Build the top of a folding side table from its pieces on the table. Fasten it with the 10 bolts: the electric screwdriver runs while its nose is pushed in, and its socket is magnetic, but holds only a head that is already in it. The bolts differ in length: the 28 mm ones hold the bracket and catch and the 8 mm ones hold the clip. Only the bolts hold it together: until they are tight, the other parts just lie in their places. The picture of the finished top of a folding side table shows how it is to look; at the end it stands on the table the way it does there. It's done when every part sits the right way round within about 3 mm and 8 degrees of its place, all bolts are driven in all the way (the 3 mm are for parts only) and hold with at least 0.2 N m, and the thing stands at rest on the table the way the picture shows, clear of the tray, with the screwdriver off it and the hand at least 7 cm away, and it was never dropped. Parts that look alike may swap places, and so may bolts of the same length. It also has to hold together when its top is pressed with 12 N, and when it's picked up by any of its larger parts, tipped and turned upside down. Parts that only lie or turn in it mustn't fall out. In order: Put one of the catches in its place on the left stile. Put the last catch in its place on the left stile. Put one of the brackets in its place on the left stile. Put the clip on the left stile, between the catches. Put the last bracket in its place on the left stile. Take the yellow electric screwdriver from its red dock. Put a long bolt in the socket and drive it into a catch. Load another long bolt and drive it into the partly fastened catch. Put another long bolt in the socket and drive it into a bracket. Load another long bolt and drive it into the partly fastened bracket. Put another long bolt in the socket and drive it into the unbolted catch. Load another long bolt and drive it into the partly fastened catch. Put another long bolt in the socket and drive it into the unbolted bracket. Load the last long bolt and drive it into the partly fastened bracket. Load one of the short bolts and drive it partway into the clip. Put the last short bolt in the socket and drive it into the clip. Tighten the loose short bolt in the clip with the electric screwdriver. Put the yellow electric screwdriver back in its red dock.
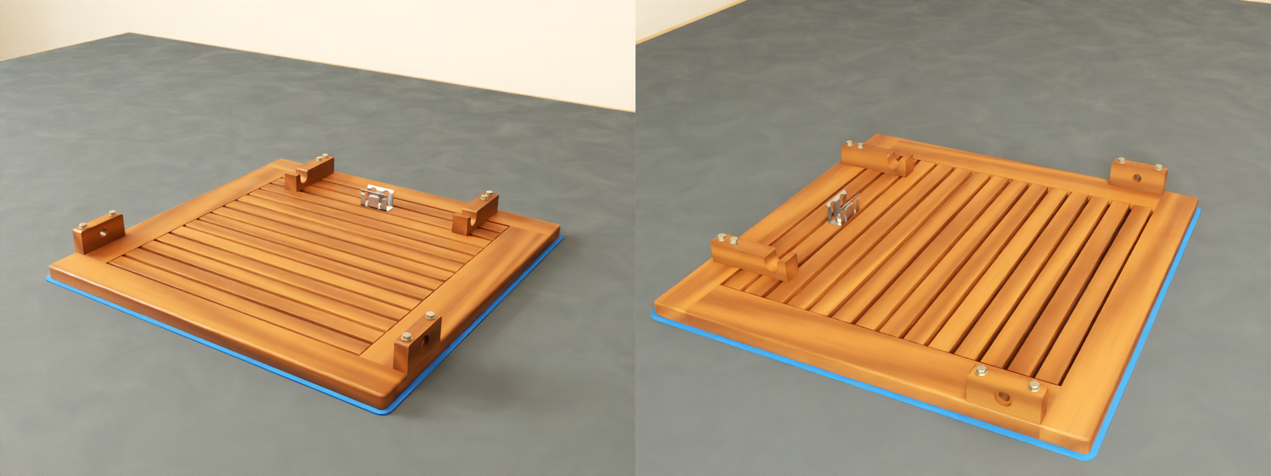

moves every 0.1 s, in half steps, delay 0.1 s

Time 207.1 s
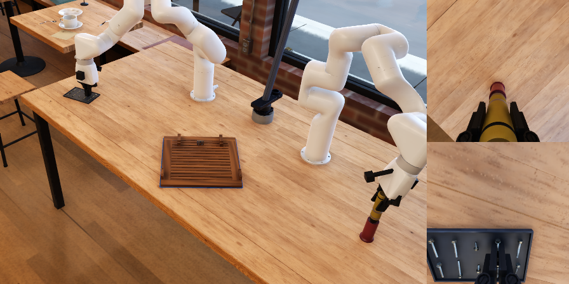C537 R361778704498600495592500461002e453664692 L646741498474597498494500600033e625642591

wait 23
R500500500 L500498500
R500490500 L500488500
R500474500500498500500 L500470500
R501448497497492499500 L499442498
R507436493496484498500 L500420496
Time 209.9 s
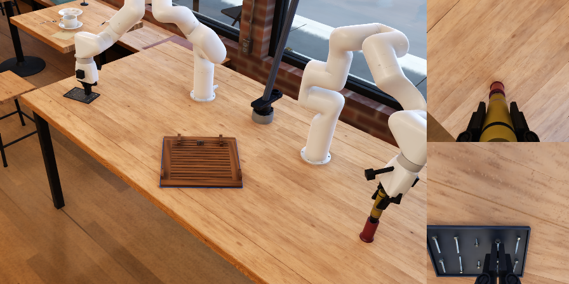C537 R362775704498600495593500462002e454663692 L646737498474597499494500600033e625642592

R515446486494466494500 L500406496
R524466478492448491500 L497402499
R529482478488436488500 L485404507501502502500
R530486472482432490500 L469414519502506503500
R533490473480432491500 L442440539503510505500
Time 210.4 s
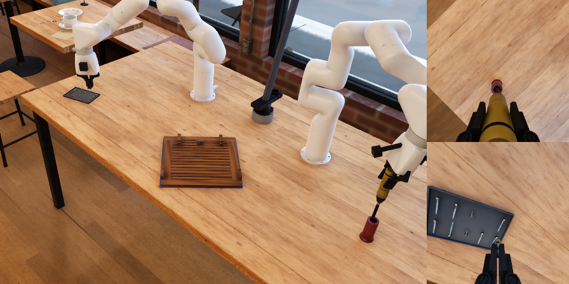C537 R367764700507599489600493503002e458658697 L644714499474596499494500600033e629641600

R530488472480432494500 L420470557504512507500
R528488473478434495500 L406490565507514507500e534506563
R529492475474434495500 L405488563505514509500
R531492474472434496500 L402490563505514509500
R531492474471434499500 L403492560505514509500
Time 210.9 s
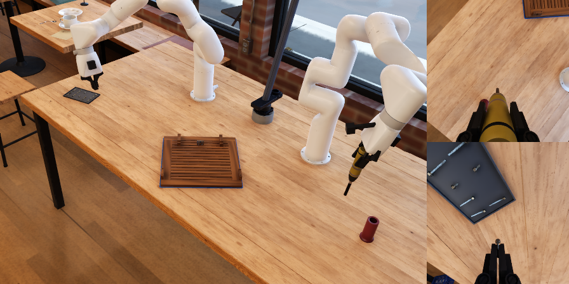C537 R375762693523595478579495561002e457657702 L622708514468595506505496600033e636642615

R531492474468436501500 L405492563506516510500
R529492475466436502500 L406494568506514510500
R527492476464438503500 L406492568506514510500
R530492472463438504500 L403492567505514509500
R532496476461440505500 L407492567504514510500
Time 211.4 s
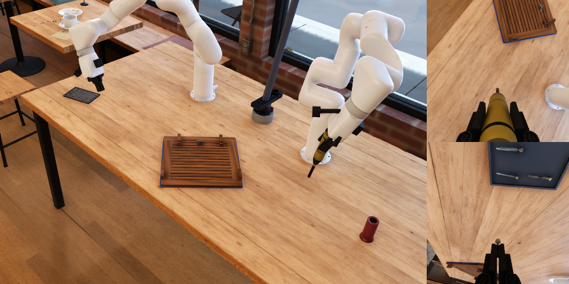C537 R383760686537587468534520592002e456657706 L597707530463591515519492598033e641645625

R531492474459440509500 L403494567505514511500e526514519
R531496474459444509500 L405492566505514511500
R531496474456446508500 L403490567505514511500
R532496476454446510500 L406490568503512512500
R532494476452446511500 L406494568503512512500
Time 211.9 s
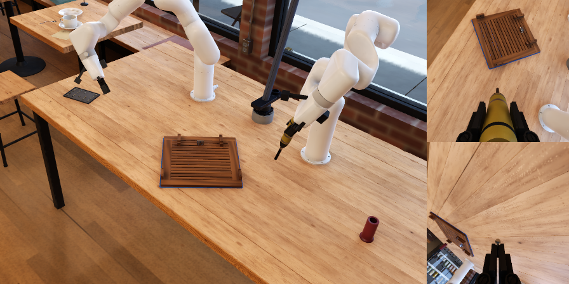C537 R391758679549577459483555582002e454658709 L572705548457587523532491594033e646648629

R529494475452450513500 L407494562503512512500
R529496475450452514500 L401494561503512512500
R531498474447454514500 L401496561505512511500
R531500474447456514500 L401494561504512514500
R531500474447458517500 L404494562504512514500
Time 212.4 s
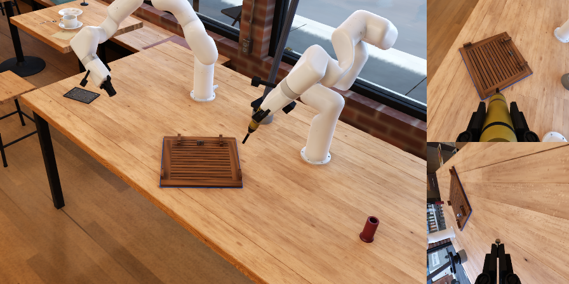C537 R399757672560563452447577536002e451660712 L547704565452582531543491590033e647648627

R529498470443458519500 L405494563504512514500e491490470
R530500472443462519500 L409494561501510513500
R531502474442464520500 L404494562501510513500
R529498475442466520500 L404494562502510515500
R531500474440466521500 L401492564502512515500
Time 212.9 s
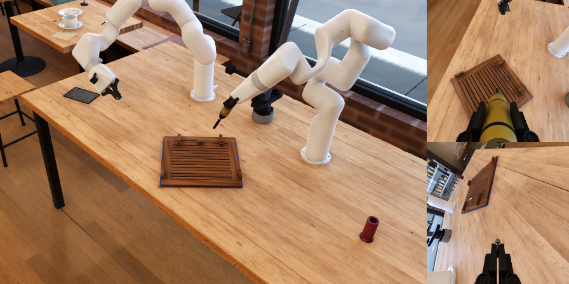C537 R406757665569549446432568475002e447663715 L523703582447575538553494585033e643645620

R531500474440470521500 L403492560502510515500
R530502472437472523500 L399494560502510515500
R533502473437476520500 L400500562502510515500
R527498476442480520500 L402498563501510516500
R523500481451484519500 L402498565501510516500
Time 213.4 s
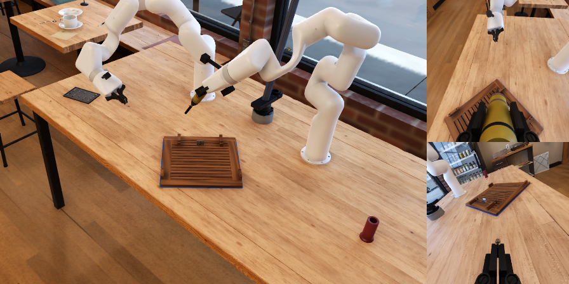C537 R415757658575531442435528430002e443667718 L497703599442568545562500579033e630641612

R520500483460488515500 L400496562502508515500
R514500489471492511500 L401496564502508515500
R509500495483496506500 L402496563502508518500
R503500498492498503500 L402494563502508518500
L405498559501508516500
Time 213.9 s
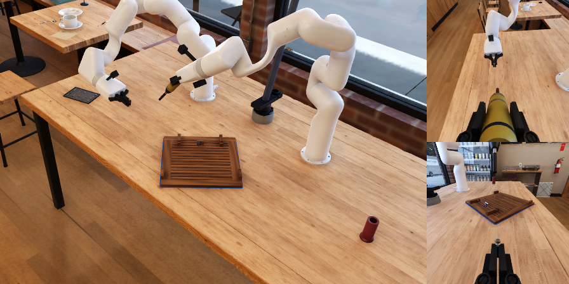C537 R419757655577523441439500421002e442669720 L473703616438560551568507573033e611641606

L422506548500506512500
L442518539501502509500
L458522524
L473518514
L485506502
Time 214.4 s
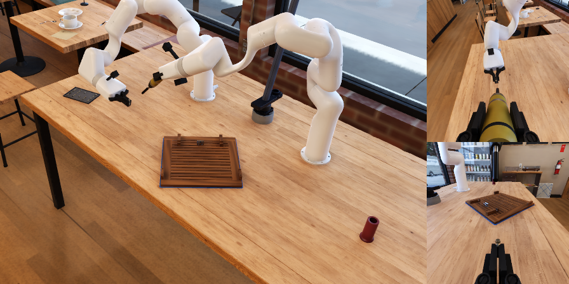C537 R419757655577523441439500420002e441670720 L457707627437555554570511571033e595646604

hold
hold
hold
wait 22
R502498499501500502500
R503494498503500505500
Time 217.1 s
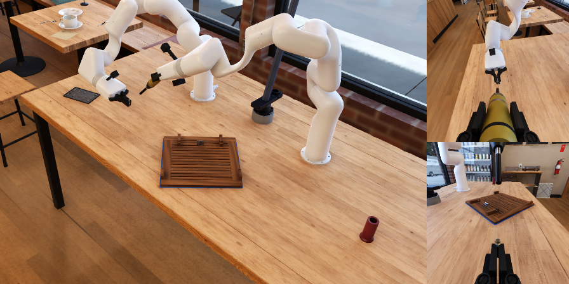C537 R418757655577523441439500421002e441670720 L456707627436555554570512571033e593647604

R507484496507500512500
R509474492514500519500
R512462488522500529500
R517454485527500535500
R520448483530500540500
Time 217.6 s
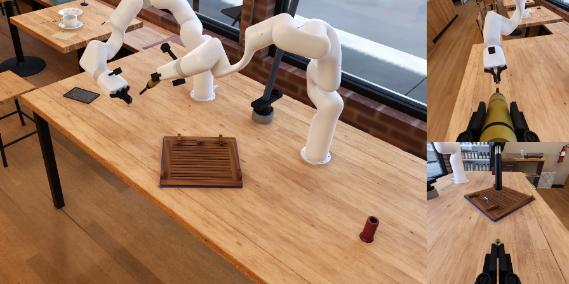C537 R420752654573538444439500421002e451660717 L456707627436555554570512571033e593647604

R521448485532500541500
R520454483530500538500
R523472484523500530500
R524494485514500519500
R519508486507500512500
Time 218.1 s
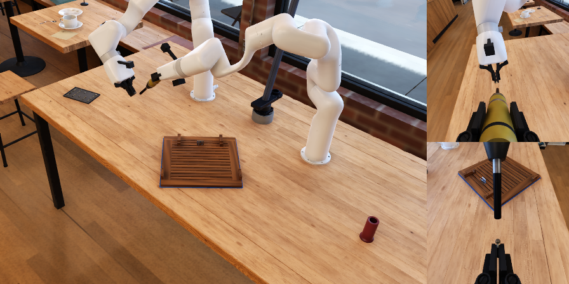C537 R426741650555572458439500421002e477645713 L456707627436555554570512571033e593647604

R514514492
hold
hold
hold
hold
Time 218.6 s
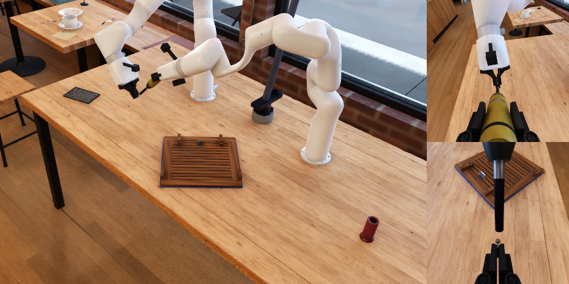C537 R429742648551576460439500421002e481643712 L456707627436555554570512571033e593647604

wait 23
R499500498502496496500
R500498496509486492500
R500496493518476487500
R502496492521472485500
R500498496521472485500
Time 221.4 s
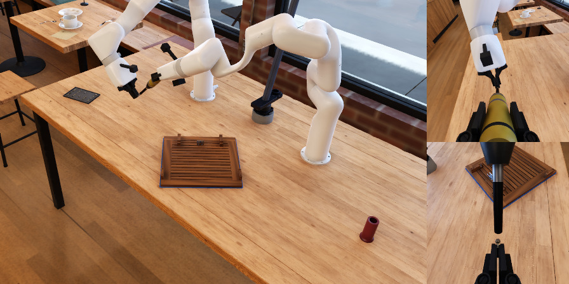C537 R429742647560575472449510415002e476645711 L456707627436555554569512571033e593647604

R501498497521470485500
R502496496521470485500
R506494494518476487500
R505492492513484490500
R503492493507492496500
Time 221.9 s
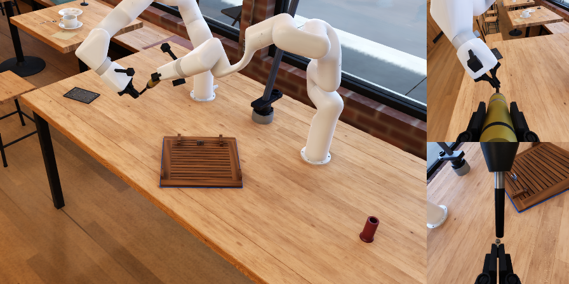C537 R429741646572569500471529409002e461653705 L456707627436555554569512571033e593647604

R505494497
R503494498
R503496498
R503496498
R503496498 L501500502
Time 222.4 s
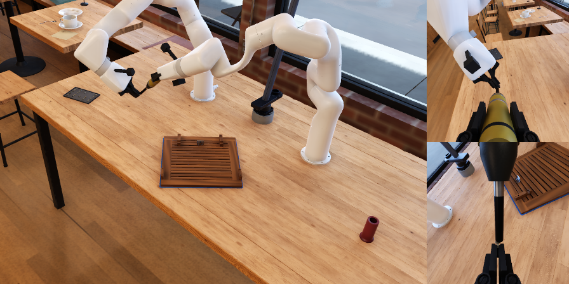C537 R430739645573569503474532409002e460654704 L456707627436555554570512571033e593647604

R502496496
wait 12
R500500500
R497502499
R496504500
R497502499
